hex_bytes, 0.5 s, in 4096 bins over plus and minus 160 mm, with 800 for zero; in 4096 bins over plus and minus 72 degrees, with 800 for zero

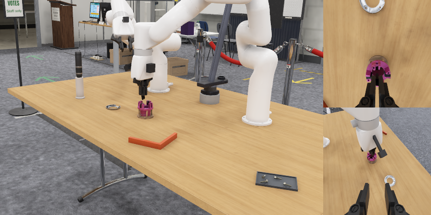R -163 231 1737, 20 73 -65, -96 1 -28, 30. L -72 389 1537, 0 100 0, 66 0 75, 6. Camera 510, 1 29 96, 100 -2 0

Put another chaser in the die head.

4FFA575364C46A8C94A9B8037F480F8007F87FFFF6
